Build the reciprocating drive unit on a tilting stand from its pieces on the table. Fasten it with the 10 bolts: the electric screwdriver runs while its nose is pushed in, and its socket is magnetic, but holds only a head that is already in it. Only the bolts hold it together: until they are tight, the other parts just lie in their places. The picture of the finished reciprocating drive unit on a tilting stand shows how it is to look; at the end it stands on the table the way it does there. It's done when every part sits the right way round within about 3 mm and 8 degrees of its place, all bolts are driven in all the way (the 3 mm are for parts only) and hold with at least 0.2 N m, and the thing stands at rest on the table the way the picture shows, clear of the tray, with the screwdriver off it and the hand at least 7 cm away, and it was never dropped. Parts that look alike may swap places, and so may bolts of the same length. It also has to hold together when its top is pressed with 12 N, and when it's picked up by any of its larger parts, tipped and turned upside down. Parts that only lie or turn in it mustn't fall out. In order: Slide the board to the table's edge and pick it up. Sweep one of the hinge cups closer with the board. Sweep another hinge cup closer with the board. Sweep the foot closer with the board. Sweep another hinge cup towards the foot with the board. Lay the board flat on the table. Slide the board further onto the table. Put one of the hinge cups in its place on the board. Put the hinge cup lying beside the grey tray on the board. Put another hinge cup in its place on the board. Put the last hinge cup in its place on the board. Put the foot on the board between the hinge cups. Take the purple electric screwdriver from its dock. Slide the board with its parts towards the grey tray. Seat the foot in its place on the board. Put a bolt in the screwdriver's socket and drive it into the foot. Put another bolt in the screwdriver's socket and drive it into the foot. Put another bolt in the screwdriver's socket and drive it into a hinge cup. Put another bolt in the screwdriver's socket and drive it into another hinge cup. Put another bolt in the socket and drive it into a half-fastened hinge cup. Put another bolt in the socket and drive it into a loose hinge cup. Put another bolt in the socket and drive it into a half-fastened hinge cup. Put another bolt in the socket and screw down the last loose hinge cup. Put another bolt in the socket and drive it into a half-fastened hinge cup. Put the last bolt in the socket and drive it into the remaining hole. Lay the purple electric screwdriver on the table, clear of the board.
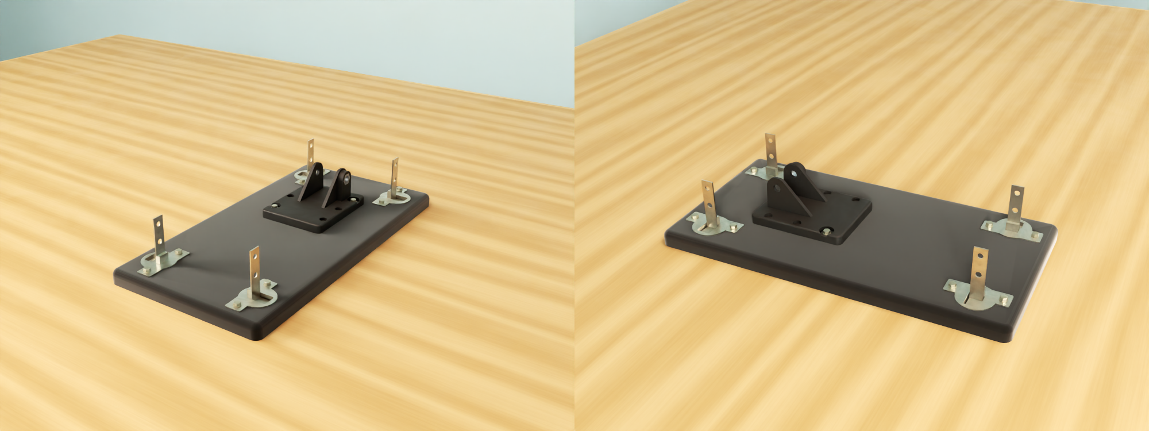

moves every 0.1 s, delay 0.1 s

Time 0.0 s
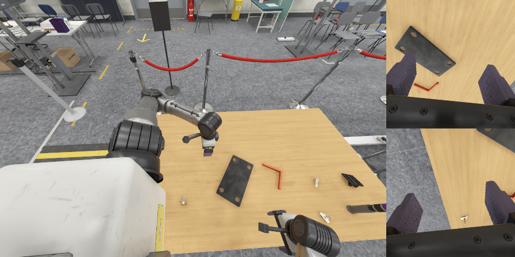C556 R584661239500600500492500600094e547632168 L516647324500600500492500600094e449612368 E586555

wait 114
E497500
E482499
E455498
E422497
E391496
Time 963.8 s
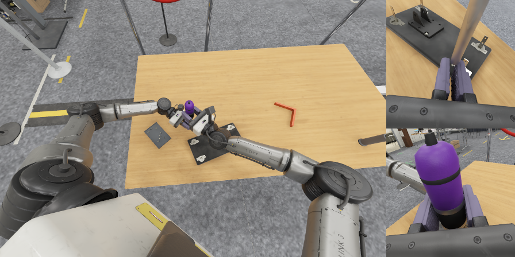C569 R493622319429502570570499571036e592594245 L497664316578533447444500417007e392619310 E534568

hold
hold
hold
hold
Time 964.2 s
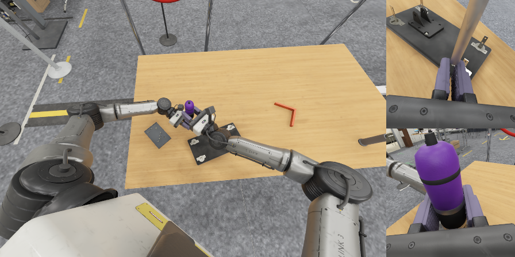C569 R493622319429502570570499571036e592594245 L497664316578533447444500417007e392619310 E534568

hold
hold
hold
hold
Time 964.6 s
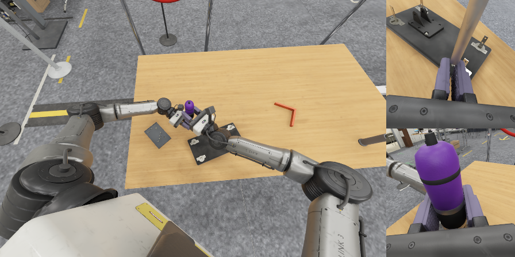C569 R493622319429502570570499571036e592594245 L497664316578533447444500417007e392619310 E534568

hold
hold
hold
hold
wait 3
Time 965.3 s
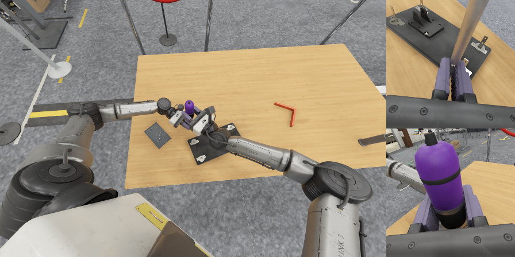C569 R493622319429502570570499571036e592594245 L497664316578533447444500417007e392619310 E534568

hold
hold
hold
hold
hold
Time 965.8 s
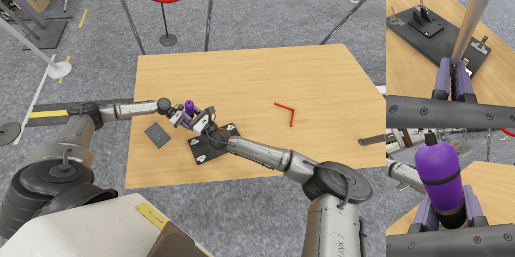C569 R493622319429502570570499571036e592594245 L497664316578533447444500417007e392619310 E534568

hold
hold
hold
hold
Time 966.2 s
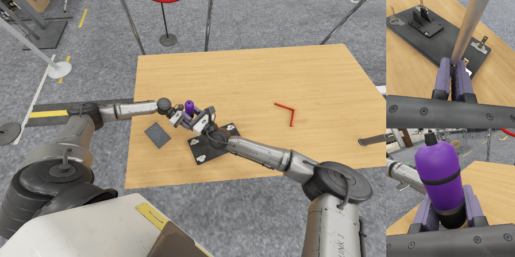C569 R493622319429502570570499571036e592594245 L497664316578533447444500417007e392619310 E534568

hold
hold
hold
hold
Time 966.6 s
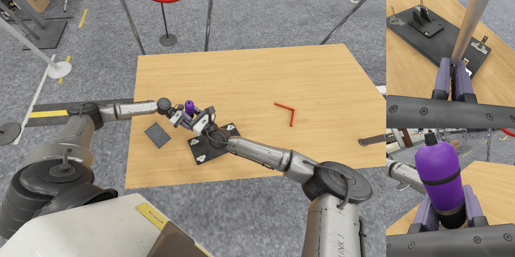C569 R493622319429502570570499571036e592594245 L497664316578533447444500417007e392619310 E534568

hold
hold
hold
hold
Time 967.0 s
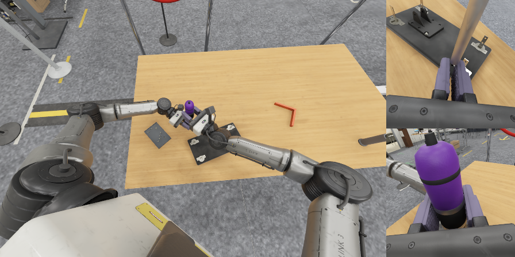C569 R493622319429502570570499571036e592594245 L497664316578533447444500417007e392619310 E534568

hold
hold
hold
hold
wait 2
